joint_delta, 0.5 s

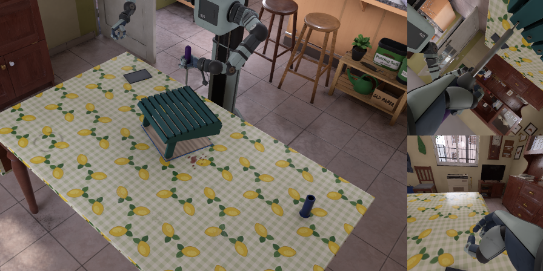R joints 140 16 -25 114 -38 17 22, 549 -284 243, 31 62 -72, 86 -51 -7, 3, tips 15 28 90, 15 51 92, 5 37 62, -8 34 55. L joints 116 49 24 84 -55 -43 -158, 574 183 323, 76 -64 -10, 65 76 7, 0, tips 30 -53 87, 17 -30 58, 4 -29 58, -8 -27 53. Torso joints 743. Base. Camera 1823 1338 1449, -58 -44 -69, -65 75 7

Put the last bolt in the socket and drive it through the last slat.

R500500500500500500500501t500500500i500499500m500499500r500500499 L501497498502502503498500t499499499i501492489m501491492r500491490 B500500500
